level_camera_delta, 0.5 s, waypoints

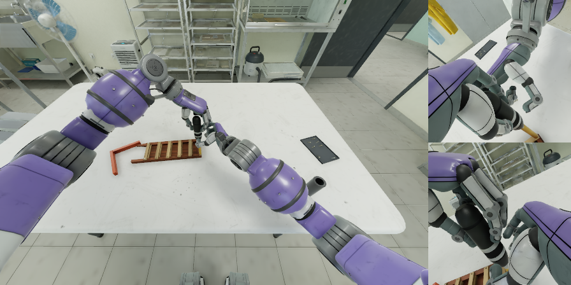R -58 404 375, -84 48 25, 28 0 96, 29, tips 16 16 107, 16 77 107, 6 43 74, -10 40 66. L -59 362 377, 3 100 -2, -100 3 1, 22, tips 15 -25 124, 24 -62 125, 6 -61 126, -10 -43 56. Base. Head 0 50. Camera 1308, 0 77 64, 100 0 0

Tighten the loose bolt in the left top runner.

R494499501500499499494t500504499i500496500m500500500r500500500 L500500500500500500485t501478494i499509497m500512495r500500500
